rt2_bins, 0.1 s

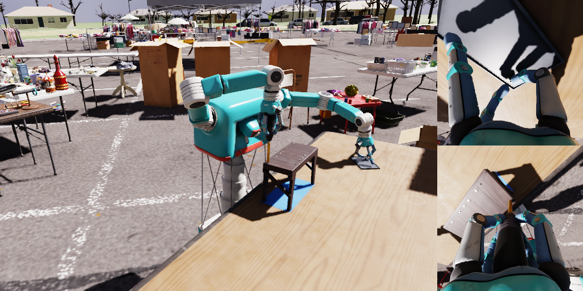R 406 -231 324, 0 -1 -100, -99 -17 0, 28, tips 0 -20 122, 21 0 123, 0 21 122, -20 0 122. L 539 483 15, 14 13 -98, -71 -67 -19, 10, tips 0 12 111, 90 0 114, 0 -12 111, -96 0 109. Base. Camera 1070 -1144 722, -67 64 -38, 70 71 -2

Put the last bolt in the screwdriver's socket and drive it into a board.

0 128 128 128 128 128 128 230 128 128 128 128 128 128 128 128 128 128 128 128 128 127 125 128 128 128 234 128 128 128 128 128 128 128 128 128 128 128 128 128 128 128
